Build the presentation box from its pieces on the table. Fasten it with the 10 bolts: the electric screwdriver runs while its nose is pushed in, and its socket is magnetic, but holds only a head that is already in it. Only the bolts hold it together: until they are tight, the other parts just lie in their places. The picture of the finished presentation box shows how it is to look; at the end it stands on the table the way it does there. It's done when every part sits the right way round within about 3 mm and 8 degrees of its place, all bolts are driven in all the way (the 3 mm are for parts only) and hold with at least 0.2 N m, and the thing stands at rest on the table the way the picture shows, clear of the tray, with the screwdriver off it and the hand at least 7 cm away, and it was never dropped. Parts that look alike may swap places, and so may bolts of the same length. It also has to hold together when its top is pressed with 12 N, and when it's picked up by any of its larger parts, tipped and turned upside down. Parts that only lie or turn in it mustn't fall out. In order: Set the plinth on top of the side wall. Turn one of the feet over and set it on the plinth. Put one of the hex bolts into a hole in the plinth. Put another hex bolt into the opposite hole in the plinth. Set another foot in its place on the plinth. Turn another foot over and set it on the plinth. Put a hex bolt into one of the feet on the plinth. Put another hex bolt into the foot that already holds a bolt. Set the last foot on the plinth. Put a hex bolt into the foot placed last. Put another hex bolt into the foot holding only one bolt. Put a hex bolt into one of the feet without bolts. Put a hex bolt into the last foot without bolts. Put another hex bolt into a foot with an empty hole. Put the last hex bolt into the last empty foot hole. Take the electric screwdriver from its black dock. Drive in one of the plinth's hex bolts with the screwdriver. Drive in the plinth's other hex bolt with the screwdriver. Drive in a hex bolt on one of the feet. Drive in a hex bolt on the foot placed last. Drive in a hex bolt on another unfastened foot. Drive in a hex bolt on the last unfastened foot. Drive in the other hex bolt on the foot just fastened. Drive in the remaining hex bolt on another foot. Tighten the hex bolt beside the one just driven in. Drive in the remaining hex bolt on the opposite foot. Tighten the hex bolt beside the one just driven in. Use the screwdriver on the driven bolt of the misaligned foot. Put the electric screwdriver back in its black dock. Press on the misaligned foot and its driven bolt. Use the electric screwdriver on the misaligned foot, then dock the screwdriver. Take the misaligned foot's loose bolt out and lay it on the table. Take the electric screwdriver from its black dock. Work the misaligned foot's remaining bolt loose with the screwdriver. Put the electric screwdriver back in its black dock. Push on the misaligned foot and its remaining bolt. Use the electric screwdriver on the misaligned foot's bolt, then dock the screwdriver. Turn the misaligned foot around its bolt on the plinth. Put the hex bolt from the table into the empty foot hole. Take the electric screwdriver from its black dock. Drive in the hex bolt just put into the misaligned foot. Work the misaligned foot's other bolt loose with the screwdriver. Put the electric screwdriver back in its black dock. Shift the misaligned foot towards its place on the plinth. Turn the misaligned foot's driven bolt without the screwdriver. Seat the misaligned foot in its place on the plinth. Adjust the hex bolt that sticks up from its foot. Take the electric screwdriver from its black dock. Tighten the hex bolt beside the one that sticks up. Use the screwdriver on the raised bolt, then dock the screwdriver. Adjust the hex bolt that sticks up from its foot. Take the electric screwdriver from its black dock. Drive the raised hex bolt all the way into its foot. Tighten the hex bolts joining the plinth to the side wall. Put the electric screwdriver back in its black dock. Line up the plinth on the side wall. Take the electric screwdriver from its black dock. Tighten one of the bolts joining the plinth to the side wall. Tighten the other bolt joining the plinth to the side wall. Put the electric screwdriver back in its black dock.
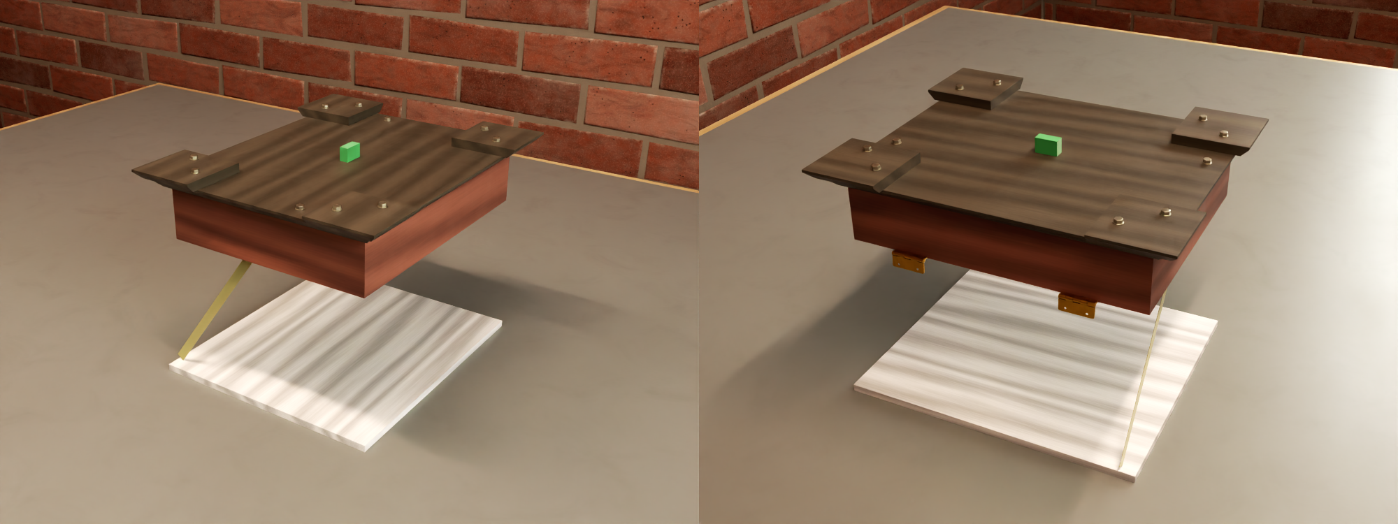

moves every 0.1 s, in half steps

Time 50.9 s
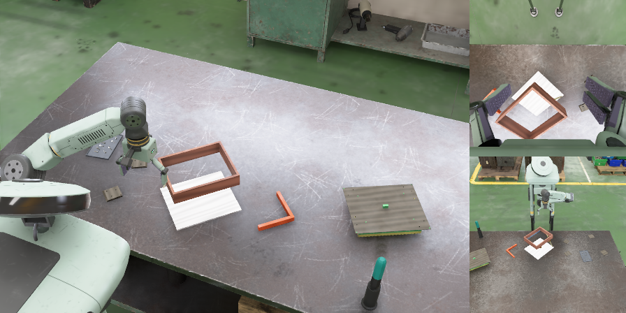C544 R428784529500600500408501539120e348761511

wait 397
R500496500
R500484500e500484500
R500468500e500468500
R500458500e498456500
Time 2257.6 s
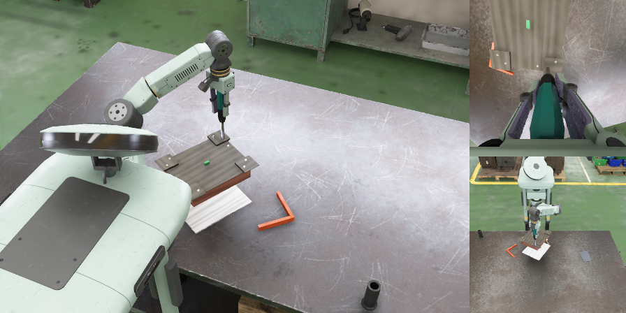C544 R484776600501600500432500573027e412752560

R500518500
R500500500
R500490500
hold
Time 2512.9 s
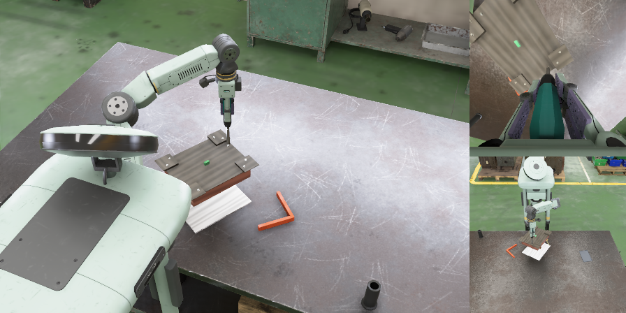C544 R489776593500600499497501600027e412740552

R498506500
R500504500
R500502500
R500502500
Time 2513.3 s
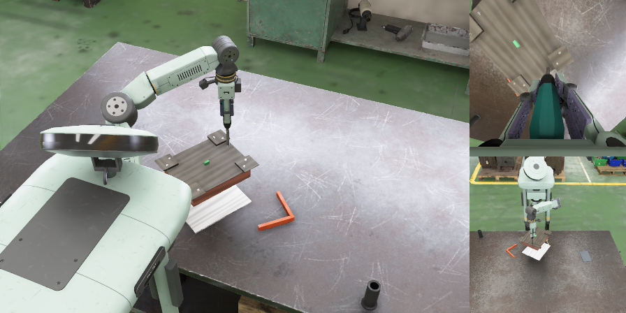C544 R488777594500600499497501600027e412740553

hold
R500500500
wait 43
R500500498
hold
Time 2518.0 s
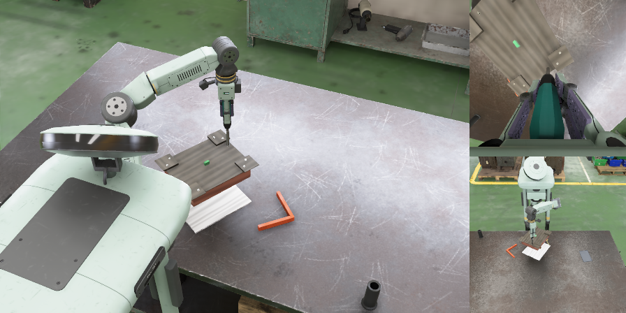C544 R488778593500600499497501600027e411740553

hold
hold
R502498498
R502498500
hold
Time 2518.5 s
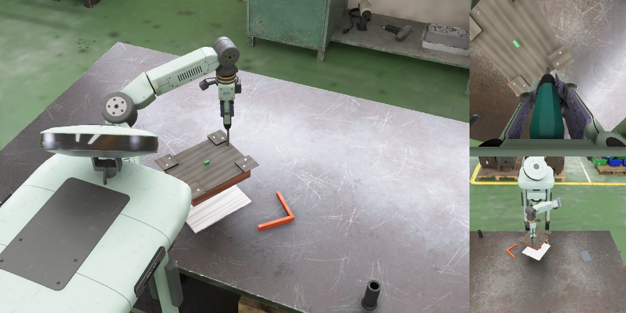C544 R488778593500600499497501600027e412740553

hold
R500498500
hold
R498498500
R498498498
hold
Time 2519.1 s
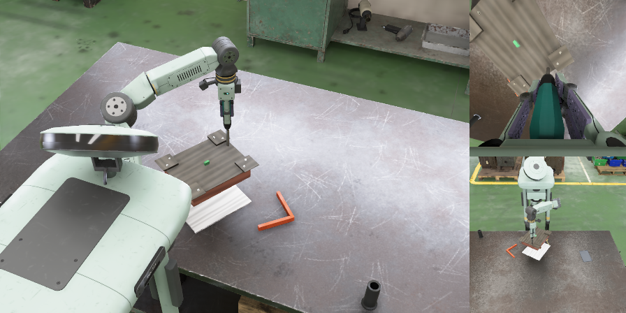C544 R488778593500600499497501600027e411740553

R500498500
hold
hold
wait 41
R500500500
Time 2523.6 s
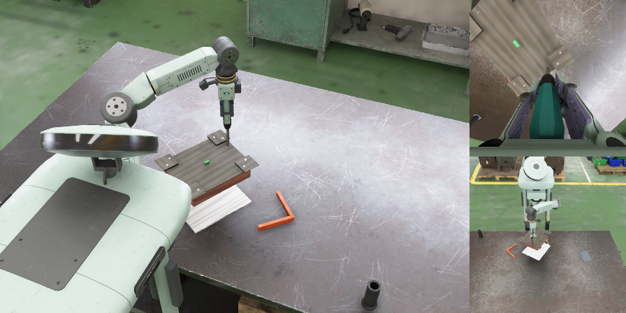C544 R488778593500600499497501600027e411740553

hold
hold
hold
hold
hold
hold
hold
hold
hold
hold
R500498500
R500500500
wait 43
R500498500500504500500
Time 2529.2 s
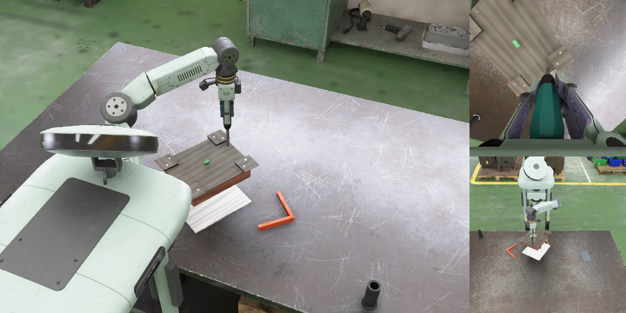C544 R488778593500600499497501600027e411741553

R500498500500538500500
R500498498500580500500
R500498498500606500500
R500498498500610500500
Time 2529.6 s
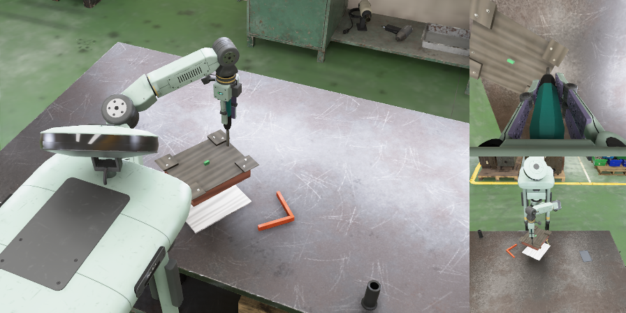C544 R488778593500600499542501591027e411744555

R500498500500608500500
R500498500500608500500
R500498500498610500500e506534521
R500498500498604500500
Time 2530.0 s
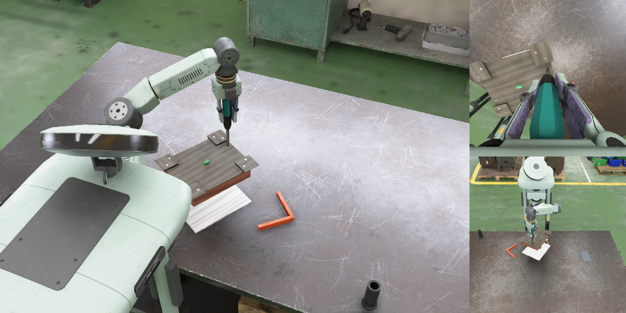C544 R489778593499600500597501525027e412750559

R500498498498572500500
hold
hold
hold
R500498500498500500500
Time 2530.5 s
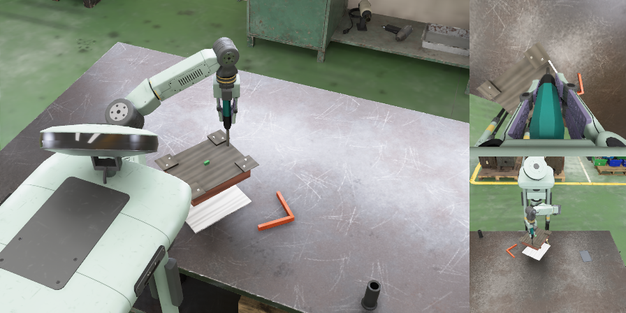C544 R489778593499600500600501504027e413752560

hold
hold
R500498498
hold
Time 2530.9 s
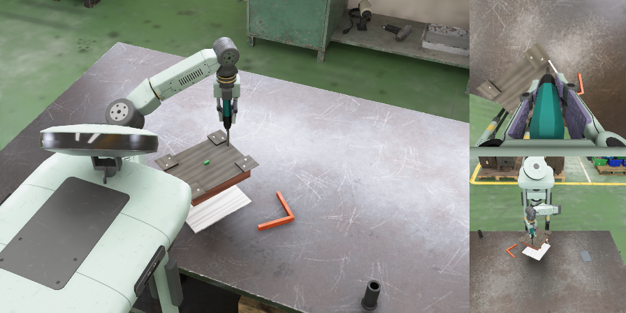C544 R489778593499600500600501504027e413752560

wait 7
R500496498
R500494498
R500492498
R500488498
R500488498
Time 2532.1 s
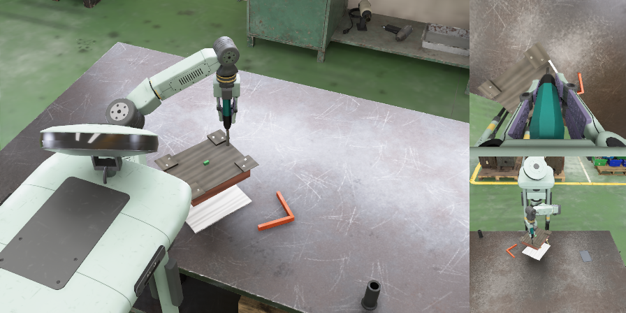C544 R489777593499600499600501504027e413752560

R500490500
R500492500
R500492500
hold
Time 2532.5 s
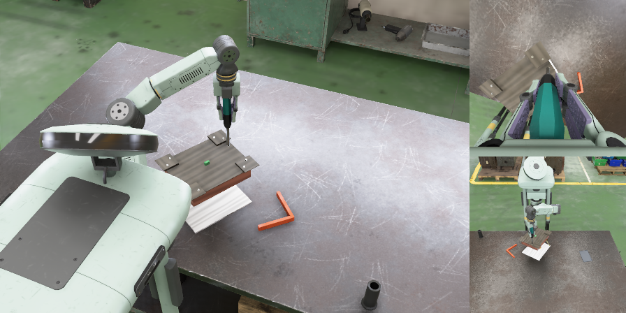C544 R489776593499600499600501504027e413752560

hold
hold
hold
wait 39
R500494500
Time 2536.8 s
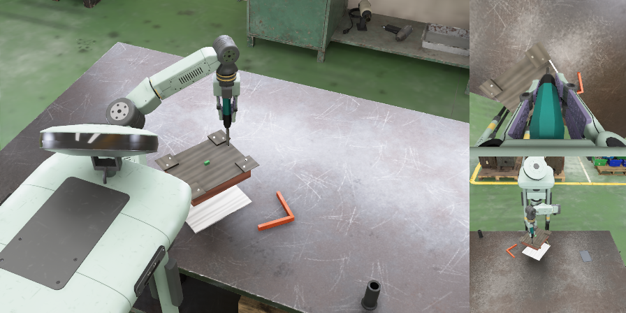C544 R489776593499600499600501504027e413752560

R500490498
R499486494
R498484490
R498486490502502498500
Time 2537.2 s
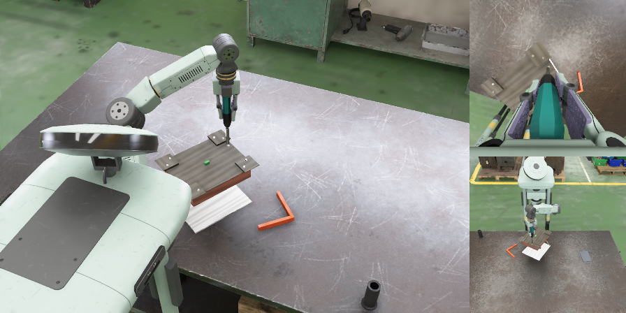C544 R488774592499600499600501504027e413750559

R499490492
hold
hold
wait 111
R500494500
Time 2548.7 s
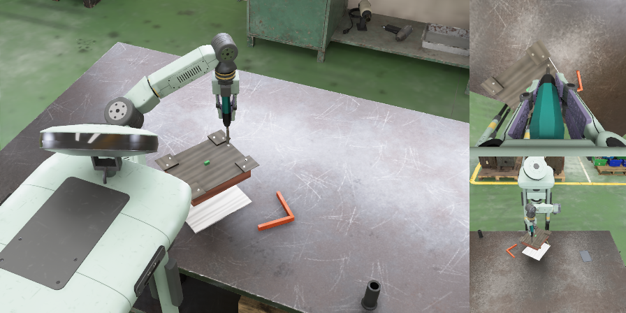C544 R488773591500600500600500503027e413750559

R500488500
R500484498
R500484498
R500488500
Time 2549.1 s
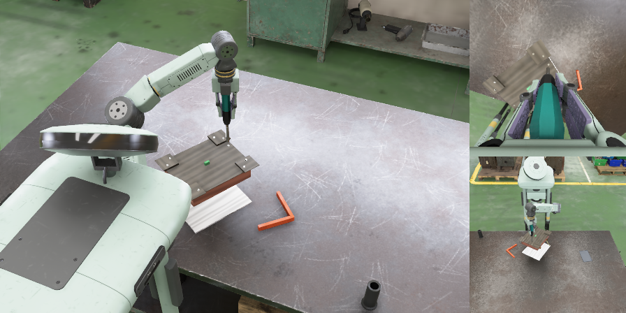C544 R488771591500600500600500503027e413749558

hold
hold
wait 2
B500499500
B499496500
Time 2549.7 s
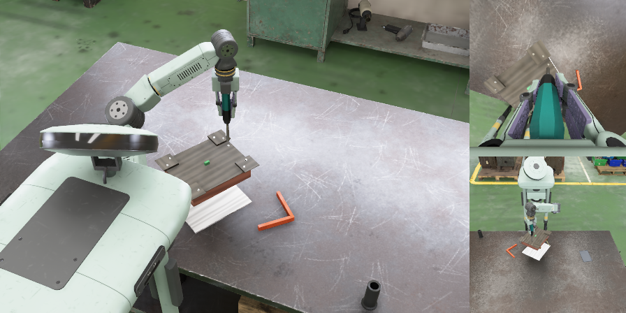C544 R488770591500600500600500503027e414749558

B497490500
B495482500
B492475500
B491470500
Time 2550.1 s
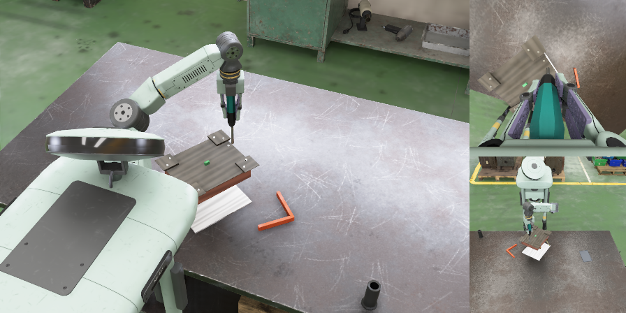C544 R493770587500600500600500503027e419749554

B489465500
B489461500
B488458500
B488457500
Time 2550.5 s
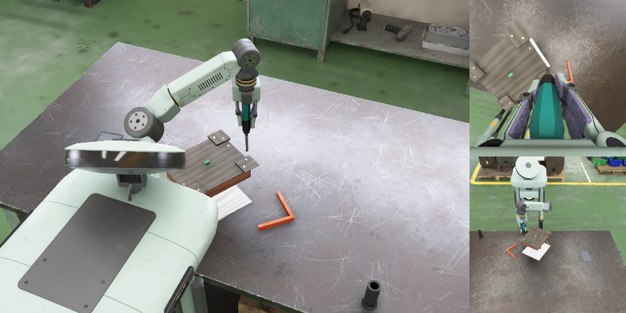C544 R506770577500600500600500503027e431749544

B487457500
B488459500
B488460501
B489464501
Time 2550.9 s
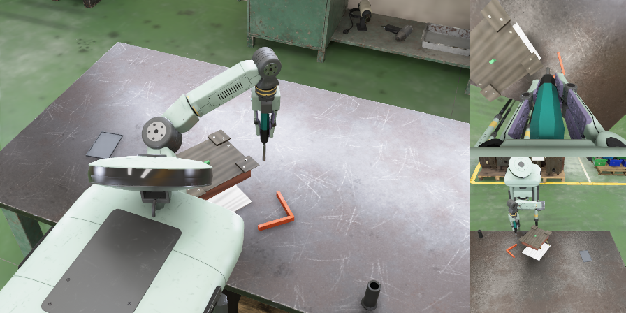C544 R520770566500600500600500503027e445749533

B490467500
B492473500
B494479500
B496486500
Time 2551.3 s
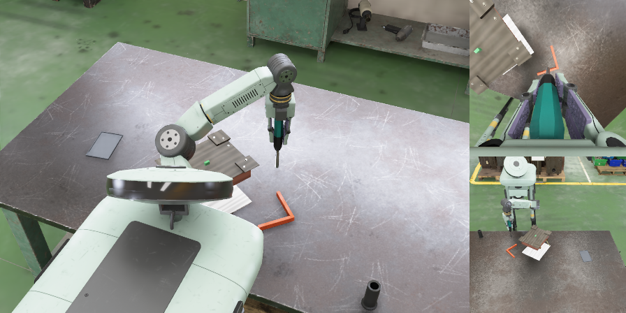C544 R530770558500600500600500503027e455749525

B498493500
R498498500
hold
hold
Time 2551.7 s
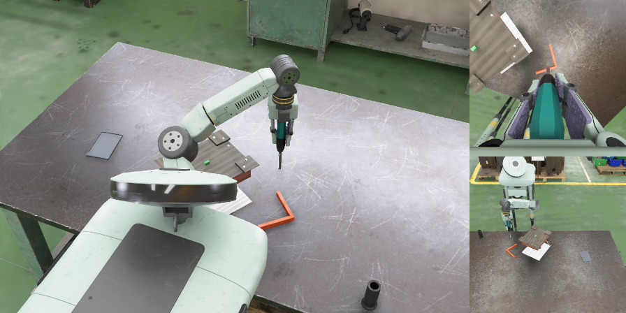C544 R531770557500600500600500503027e456749524

hold
hold
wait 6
R498498500500498500500
R489498498500484500500
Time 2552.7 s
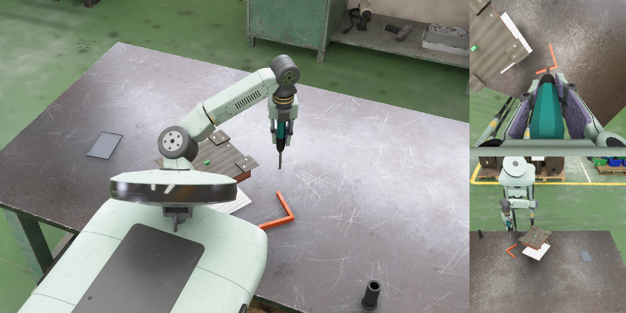C544 R531770557500600500600500504027e456749524

R477498496500468500500
R452500494500444500500
R428500492500428500500
R405502488498424500500
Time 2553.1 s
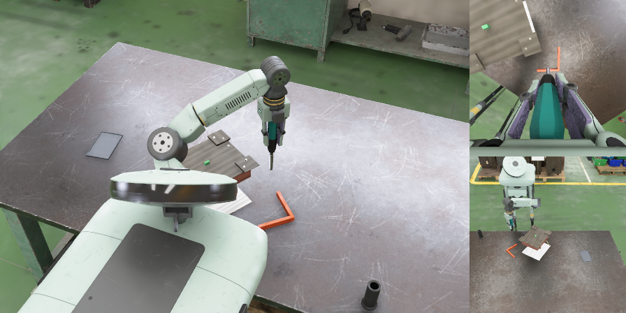C544 R522771556500600500592500538027e447747520

R392500486498430500500
R388502485498438500500
R390502484500442500500e413502444
R392502486500444500500
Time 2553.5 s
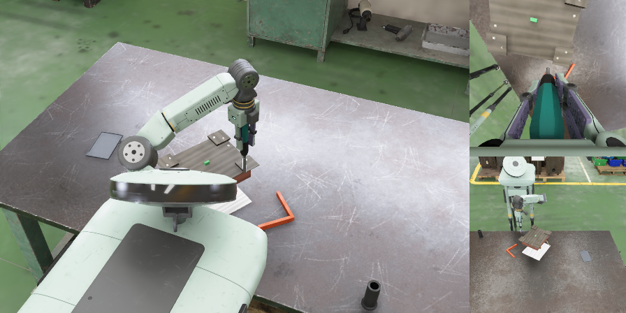C544 R500771553501600500566499575027e428746510

R390500486498446500500
R392498486498446502500e435502440
R390498486498442502500e438516446
R394498486498434500500e443526453
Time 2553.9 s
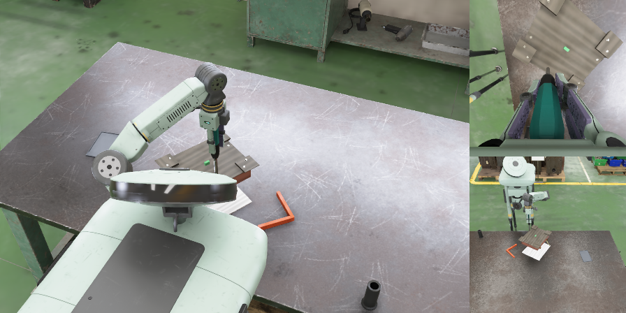C544 R477772551500600500530500595027e413747497

R398498487498426500500e449524452
R413500489500420502500e460516456
R429502490500418502500
R452504494500432500500e479506471
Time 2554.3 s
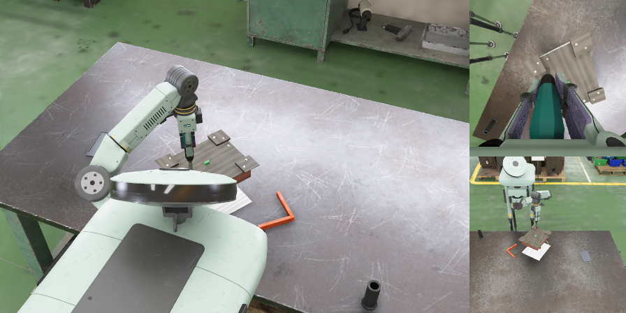C544 R458772548500600500475500597027e404751488

R475504496500454500500
R490502500500474500500
hold
R500498500
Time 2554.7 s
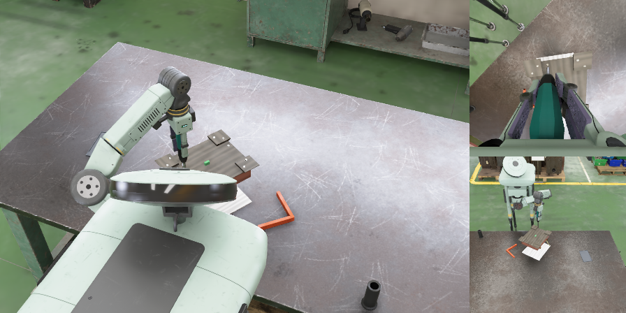C544 R455773548501600500454500589027e403751485

hold
hold
hold
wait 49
R498500500500504500500
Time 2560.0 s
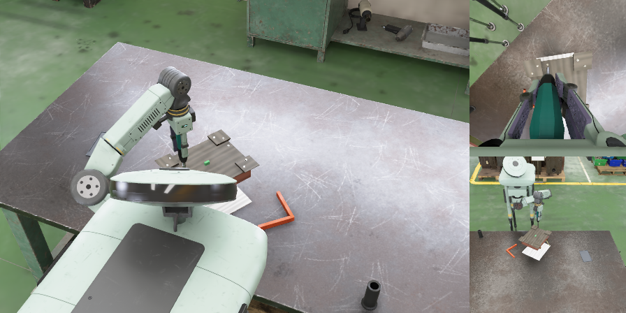C544 R455773548500600500454500589027e403751485

R498502498500510500500e499500496
R495506497498518500500
R493510495498524500500e494500491
R493510497500526500500
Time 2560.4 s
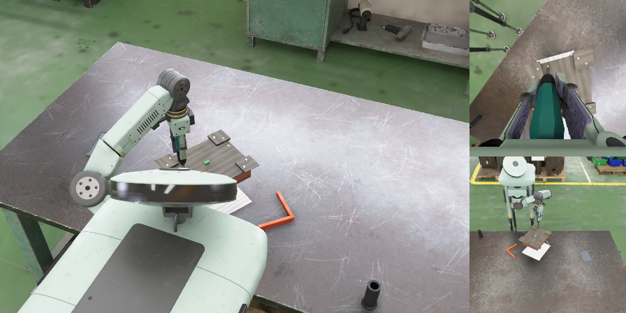C544 R454775548500600499467501594027e402752485

R493510497500522500500
R496508499500514498500e497502492
R498508498e500490488
R500504498500502500500
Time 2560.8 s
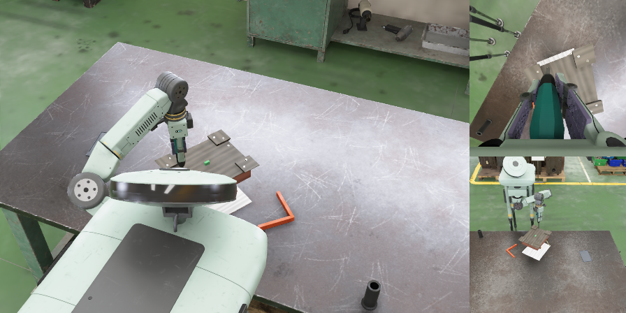C544 R453777547501600499475501597027e401752483

R500502498
R500502500
R500502500
R502502500
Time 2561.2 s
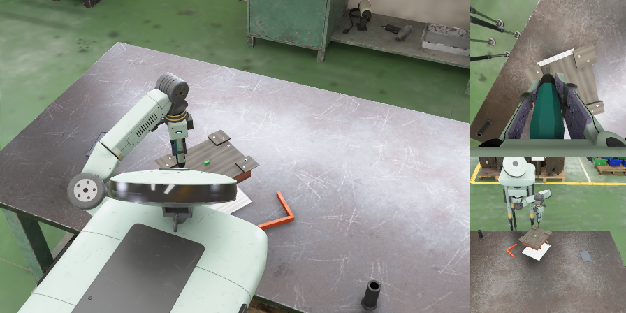C544 R453778547501600499476501597027e401752483

hold
hold
R500498500
hold
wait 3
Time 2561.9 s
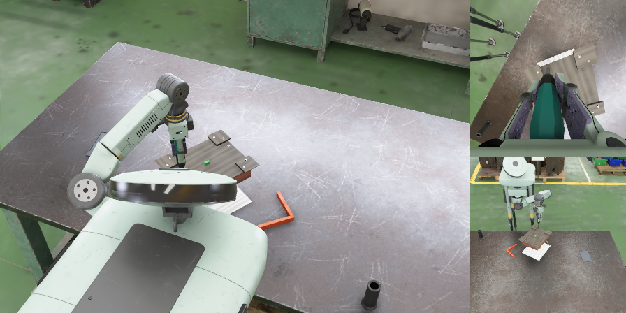C544 R453778547501600499476501597027e401752483

hold
hold
hold
R500498500
hold
hold
hold
hold
hold
hold
hold
hold
hold
hold
R500500500
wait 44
R500498500500508500500
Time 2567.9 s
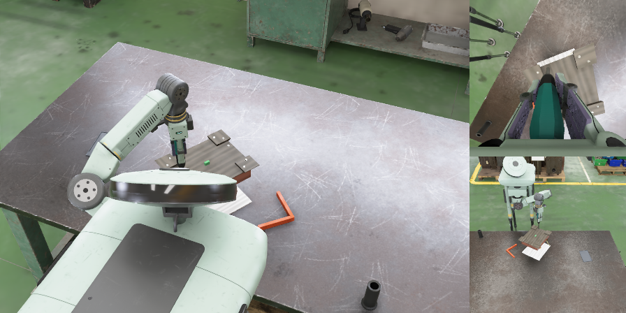C544 R453778547501600499476501597027e401752483

R500498500500544500500e500500500
R500498500500584500500e500502502
R500498500502604500500e500500500
R502498500500610500500e500502502
